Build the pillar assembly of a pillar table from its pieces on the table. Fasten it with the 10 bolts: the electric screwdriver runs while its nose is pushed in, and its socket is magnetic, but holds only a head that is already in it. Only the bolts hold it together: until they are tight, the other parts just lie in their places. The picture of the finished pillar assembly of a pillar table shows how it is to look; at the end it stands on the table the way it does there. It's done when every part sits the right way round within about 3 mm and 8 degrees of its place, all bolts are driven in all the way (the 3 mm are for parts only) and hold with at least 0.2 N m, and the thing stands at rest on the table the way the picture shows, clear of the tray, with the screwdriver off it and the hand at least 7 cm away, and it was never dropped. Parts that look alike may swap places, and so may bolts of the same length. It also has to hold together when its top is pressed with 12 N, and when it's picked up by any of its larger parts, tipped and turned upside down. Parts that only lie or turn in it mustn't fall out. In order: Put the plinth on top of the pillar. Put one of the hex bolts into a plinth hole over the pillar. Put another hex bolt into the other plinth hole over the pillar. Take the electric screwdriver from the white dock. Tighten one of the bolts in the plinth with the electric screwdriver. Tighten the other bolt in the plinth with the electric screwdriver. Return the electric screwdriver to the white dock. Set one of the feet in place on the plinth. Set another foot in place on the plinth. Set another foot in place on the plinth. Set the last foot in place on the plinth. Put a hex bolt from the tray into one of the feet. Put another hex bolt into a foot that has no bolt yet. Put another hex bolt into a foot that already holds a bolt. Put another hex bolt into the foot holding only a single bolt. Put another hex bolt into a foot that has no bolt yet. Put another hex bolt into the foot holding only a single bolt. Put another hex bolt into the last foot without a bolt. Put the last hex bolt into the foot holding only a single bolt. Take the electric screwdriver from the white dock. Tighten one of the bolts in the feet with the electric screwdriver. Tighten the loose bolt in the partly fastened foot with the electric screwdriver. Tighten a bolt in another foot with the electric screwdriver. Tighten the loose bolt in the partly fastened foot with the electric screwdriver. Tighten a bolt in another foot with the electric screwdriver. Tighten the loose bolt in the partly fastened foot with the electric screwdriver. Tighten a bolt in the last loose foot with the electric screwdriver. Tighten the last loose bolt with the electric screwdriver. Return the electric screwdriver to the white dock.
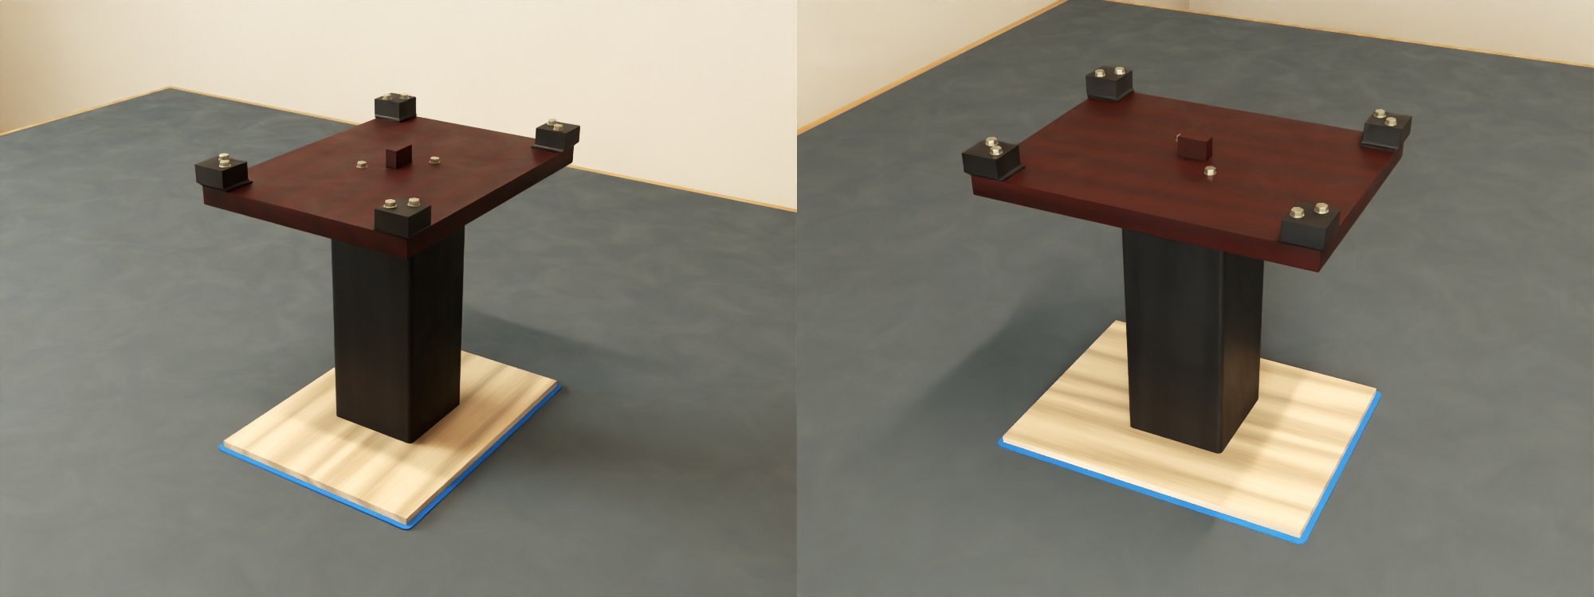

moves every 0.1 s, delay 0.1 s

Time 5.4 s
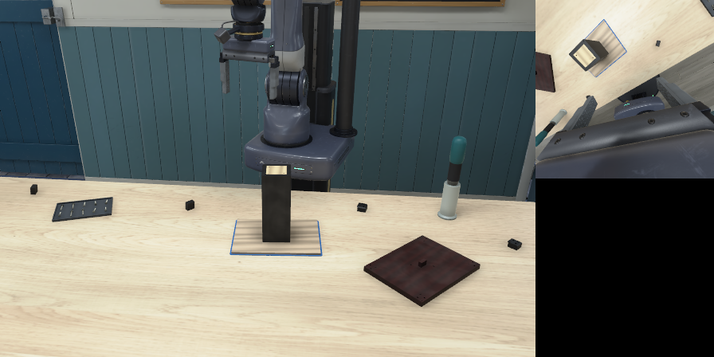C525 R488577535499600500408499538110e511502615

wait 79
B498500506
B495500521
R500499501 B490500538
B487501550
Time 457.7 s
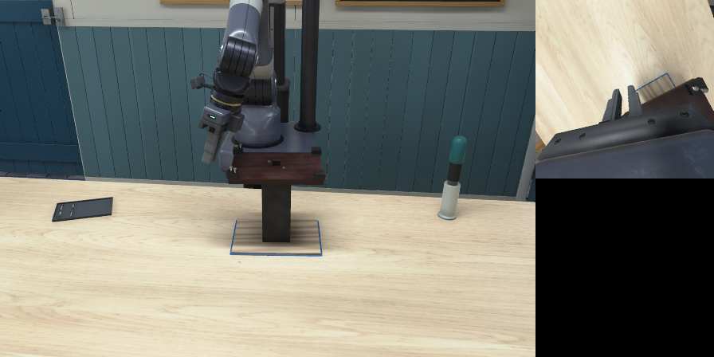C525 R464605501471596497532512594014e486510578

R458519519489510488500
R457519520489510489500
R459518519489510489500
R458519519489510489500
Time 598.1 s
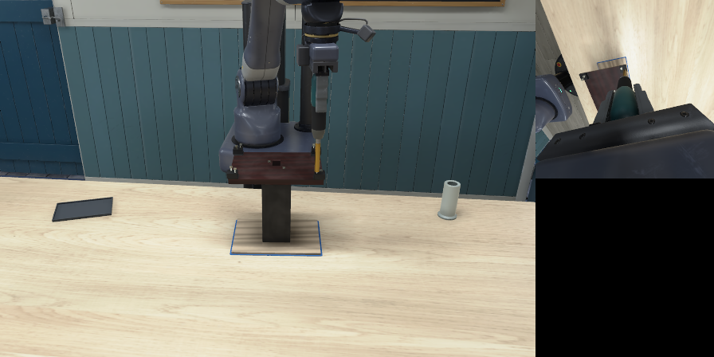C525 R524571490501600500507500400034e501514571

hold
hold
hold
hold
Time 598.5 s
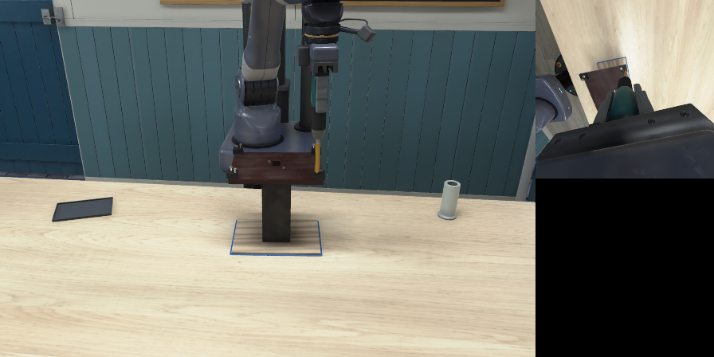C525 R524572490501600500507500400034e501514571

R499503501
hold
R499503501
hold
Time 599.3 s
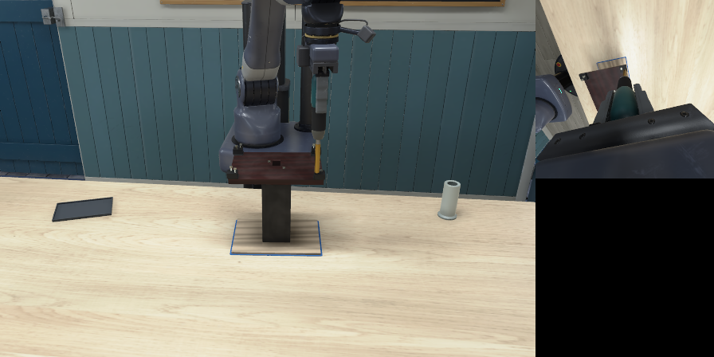C525 R525572490501600500507500400034e501514572

hold
hold
hold
hold
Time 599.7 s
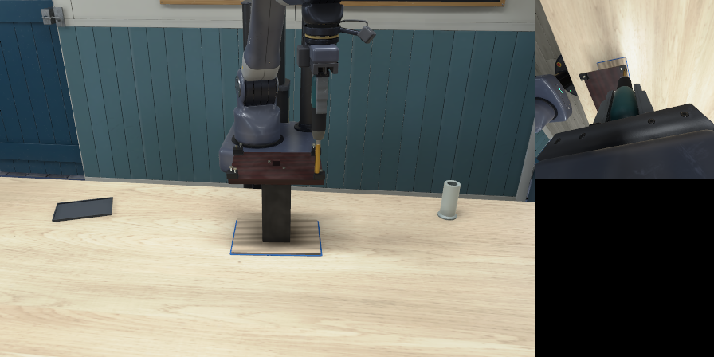C525 R525572490501600500507500400034e501514571

hold
R500503501
hold
R500503501
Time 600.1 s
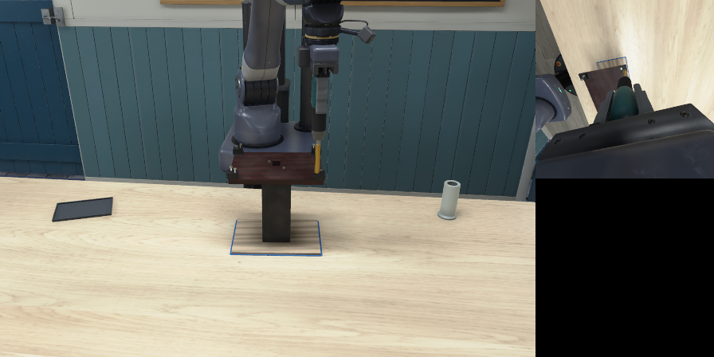C525 R525572490500600500508500400034e501514571

R499504501
hold
hold
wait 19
R499501500
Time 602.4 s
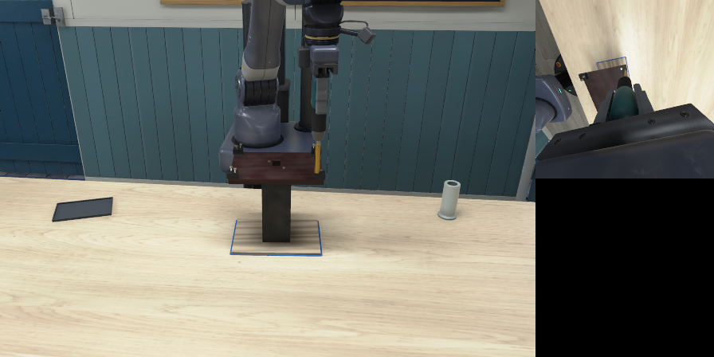C525 R525572490500600500507500400034e501514572

R500498500
R500494500
R498490500
R495485501
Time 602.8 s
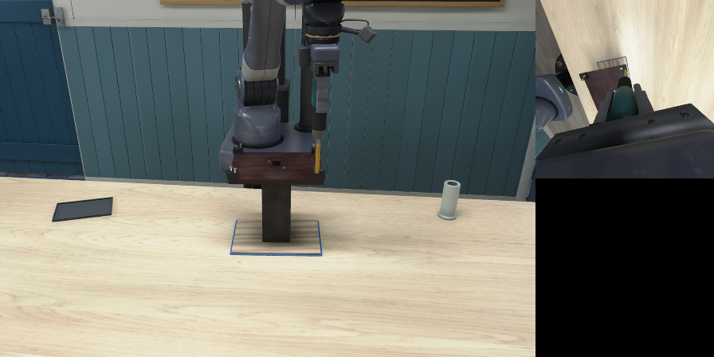C525 R525571490500600501507501400034e501514571

R487484502
R477487502
R467489503
R456490504
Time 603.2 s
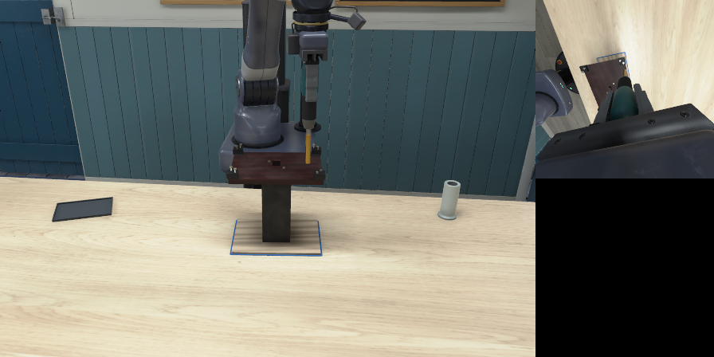C525 R518566490500600501507501400034e499514572

R450490504
R447492502
R449493501
R455495501
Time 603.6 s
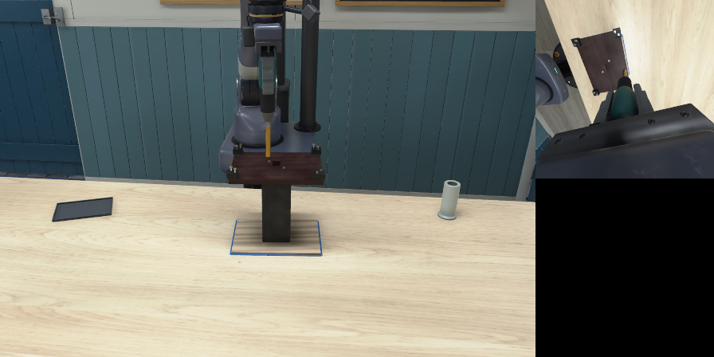C525 R496562491501600501507501400034e492511575

R464497502499500500500
R475499502
R486501502
hold
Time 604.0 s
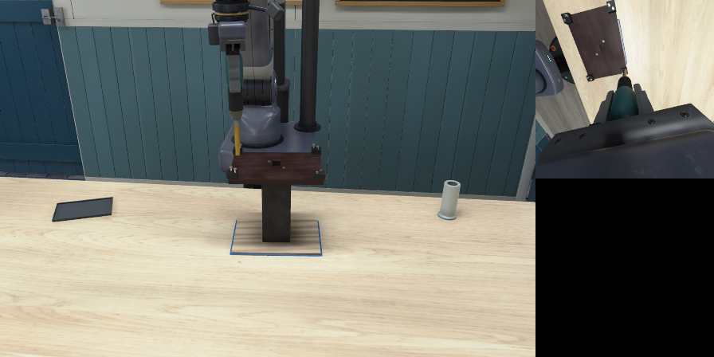C525 R482562491501600500507500400034e486511575

R499500501
hold
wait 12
R499499502
R499504502
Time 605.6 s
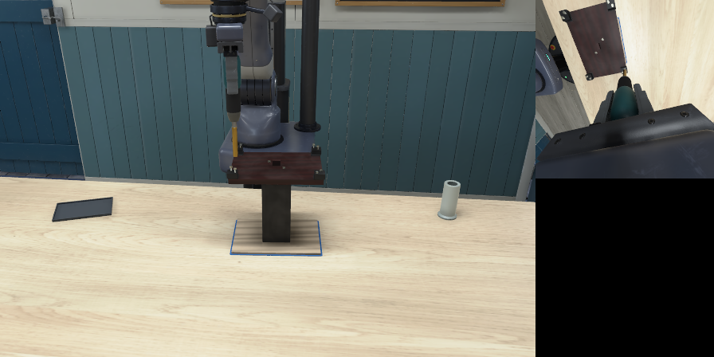C525 R481562491501600500507500400034e486511575

R498509501
R498511501
R498510501
R499506501
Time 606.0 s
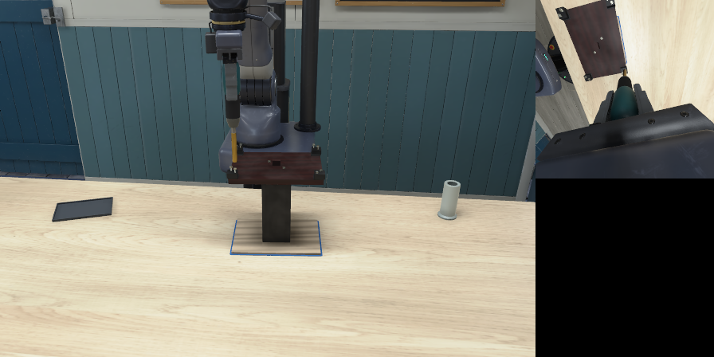C525 R481566492501600500507500400034e486511576

R500503501
hold
R500499501
hold
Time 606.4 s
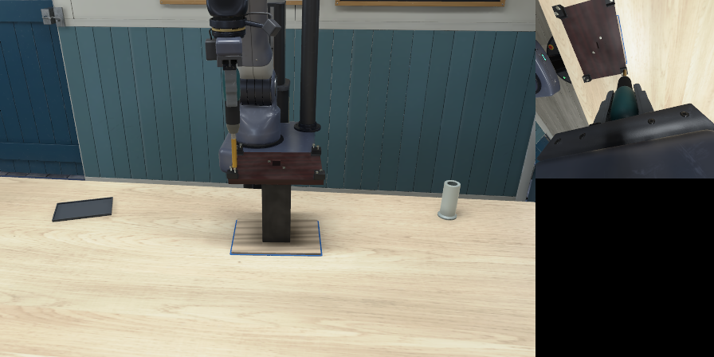C525 R481569492501600500507500400034e486511576

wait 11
R499499501
hold
R498499502
hold
hold
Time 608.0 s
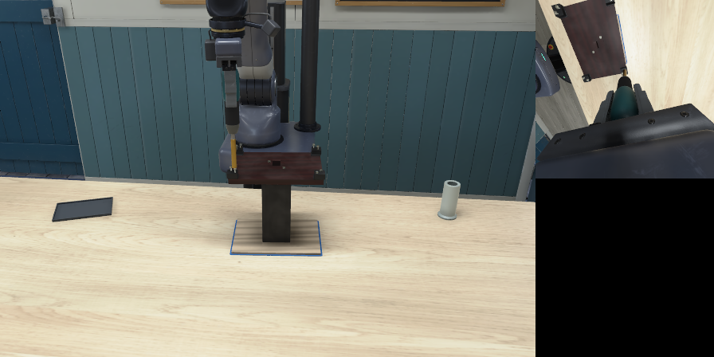C525 R480569492501600500507500400034e486511576

hold
hold
hold
hold
hold
hold
hold
hold
hold
hold
hold
R500498501
hold
hold
R499498501
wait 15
R500499501
hold
R500499501
hold
hold
hold
hold
hold
hold
hold
hold
hold
hold
hold
hold
hold
hold
R500499501
R500501501
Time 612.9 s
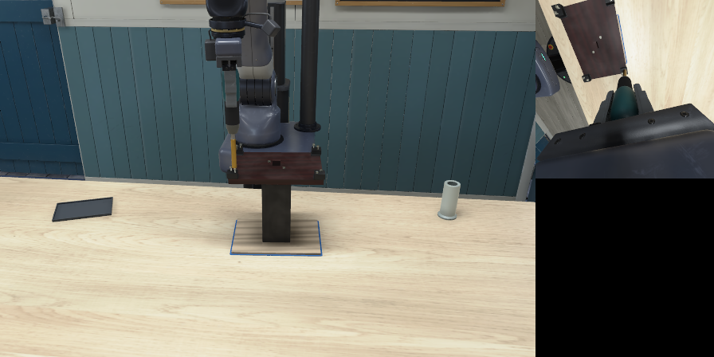C525 R481569492501600500507500400034e486511576

R500502501
R500503502
R500503502
hold
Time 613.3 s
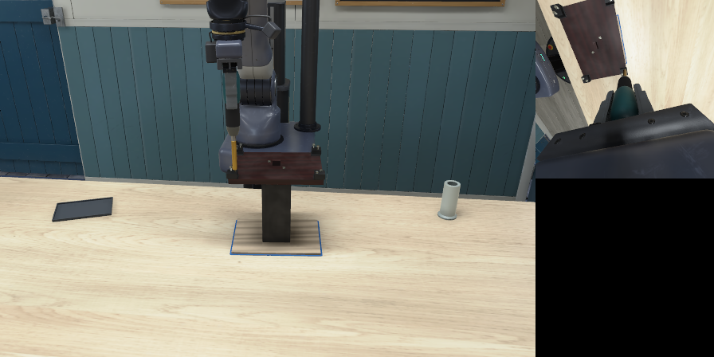C525 R481570492501600500507500400034e486511576

R500503501
hold
hold
hold
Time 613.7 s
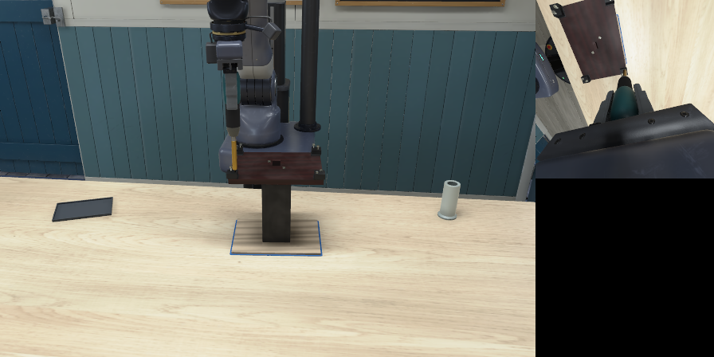C525 R481570492500600500507500400034e486511576

hold
hold
hold
hold
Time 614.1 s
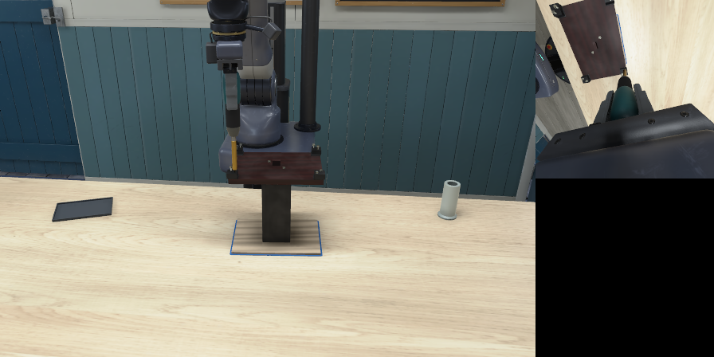C525 R481570492500600500507500400034e486511576

hold
hold
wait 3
R499503501
R499504501
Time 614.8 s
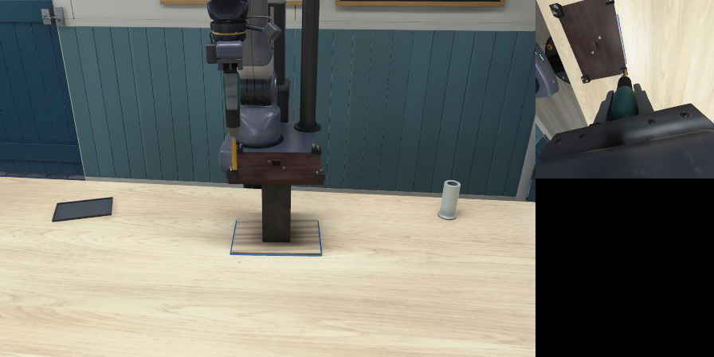C525 R481570492500600500507500400034e486511576

hold
hold
hold
hold
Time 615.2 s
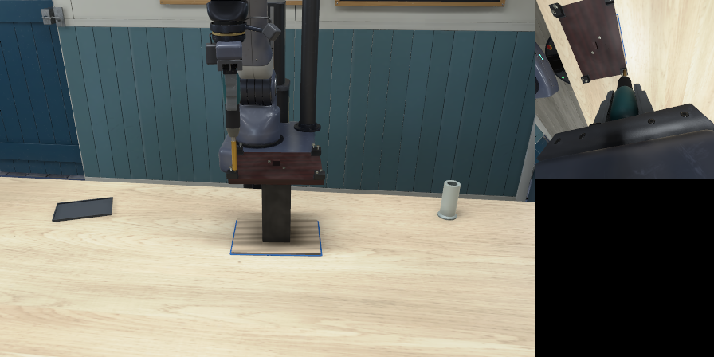C525 R481571492501600500507500400034e486511576

hold
hold
hold
R500503501
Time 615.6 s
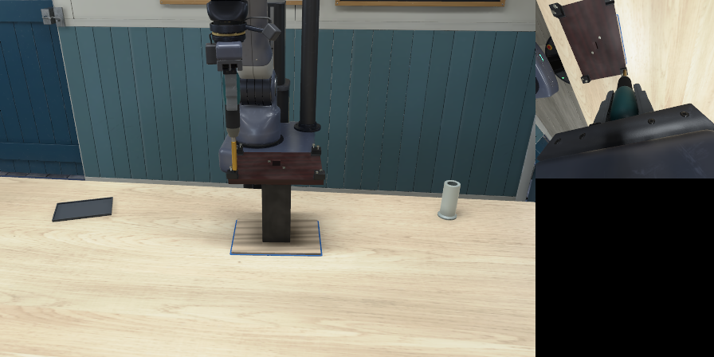C525 R481571492501600500507500400034e486511576

hold
hold
hold
hold
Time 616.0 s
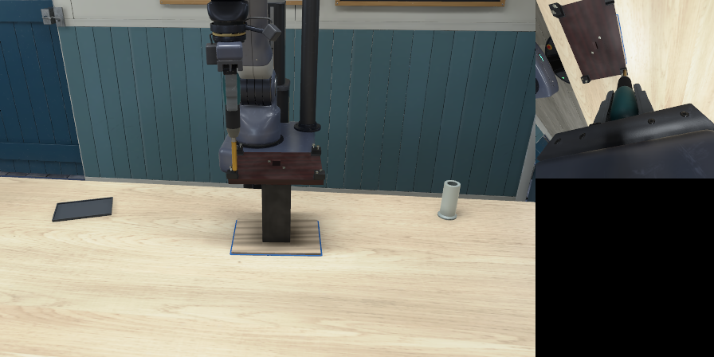C525 R481571492500600500507500400034e486511576

R499503501
R500504501
hold
hold
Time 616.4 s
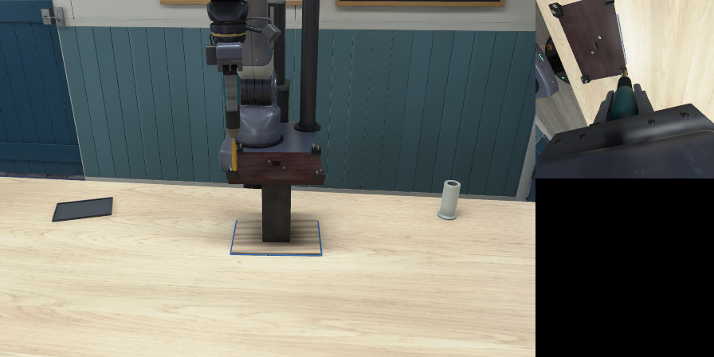C525 R481571492500600500507500400034e486511576

hold
hold
hold
R499503501
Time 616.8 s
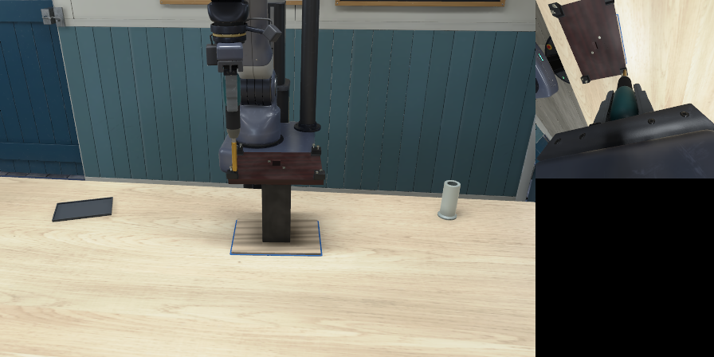C525 R481571492500600500507500400034e486511576

hold
R500503502
hold
hold
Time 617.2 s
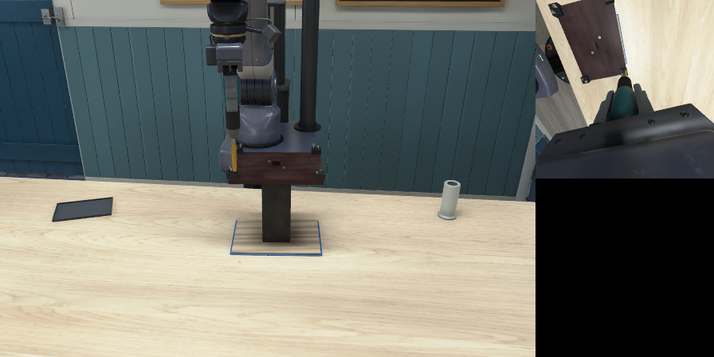C525 R481571492500600500507500400034e486511576

hold
hold
hold
R500503502
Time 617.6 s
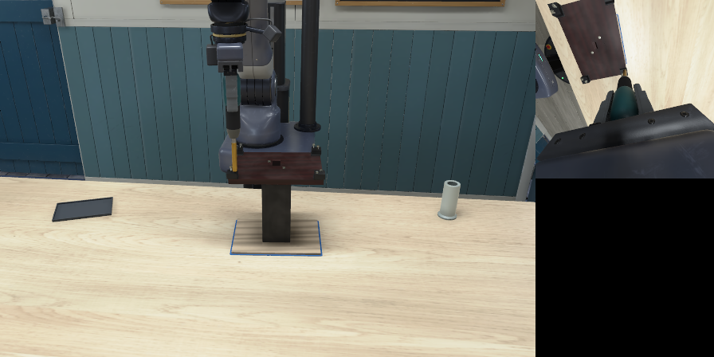C525 R481571492500600499507499400034e486511576

hold
R499503501
hold
R499504501
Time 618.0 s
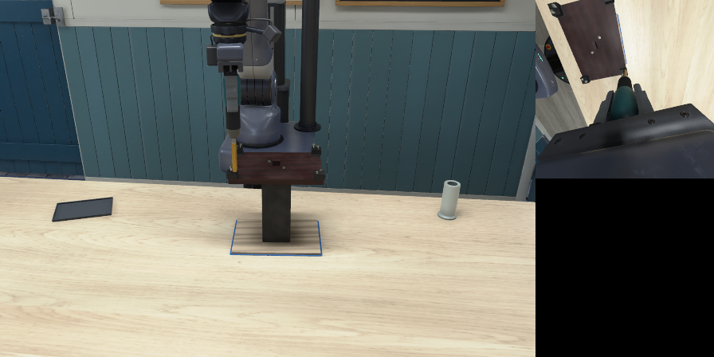C525 R481572492500600499507499400034e486511576

R500504501
hold
hold
hold
